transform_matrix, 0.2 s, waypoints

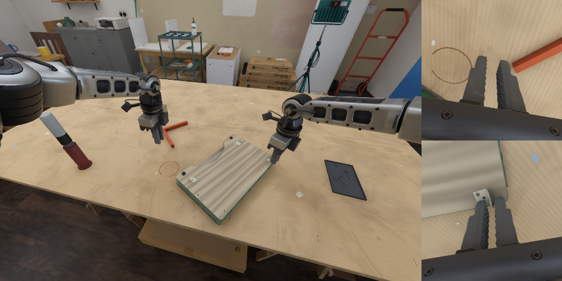R 526 -196 55, -2 3 -100, 76 -65 -4, 9. L 572 234 83, -4 3 -100, 98 -17 -4, 14. Base. Head 4 42. Camera 123 6 491, 74 5 -67, 7 -100 0
right matrix: 0.649 0.760 -0.024 0.526 0.761 -0.648 0.033 -0.196 0.010 -0.040 -0.999 0.055; gripper: 0.009
left matrix: 0.173 0.984 -0.038 0.572 0.985 -0.172 0.031 0.234 0.024 -0.043 -0.999 0.083; gripper: 0.014
base: 0.000 0.000 0.000
head: 0.069 0.732

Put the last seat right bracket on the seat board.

right matrix: 0.649 0.760 -0.023 0.525 0.761 -0.648 0.032 -0.197 0.010 -0.039 -0.999 0.057; gripper: 0.012
left matrix: 0.172 0.984 -0.038 0.572 0.985 -0.170 0.030 0.234 0.023 -0.043 -0.999 0.083
head: 0.067 0.733
